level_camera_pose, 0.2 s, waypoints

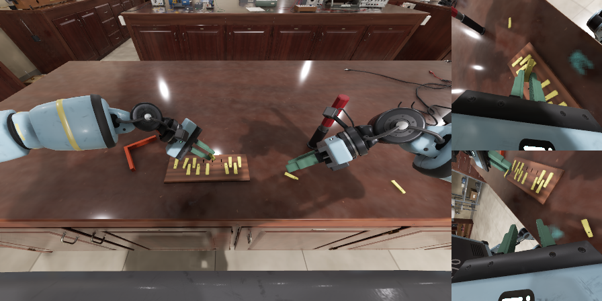R 182 345 238, -76 65 0, 48 55 68, 40. L -55 391 314, 70 71 0, -58 57 -59, 12. Base. Head 0 50. Camera 502, 0 77 64, 100 0 0
R545586310424565500548555568040 L486598328570571500442557441012 B500500500 E500500

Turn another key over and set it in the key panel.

R556589308441581500552538576035 L484602331553585500424547455009
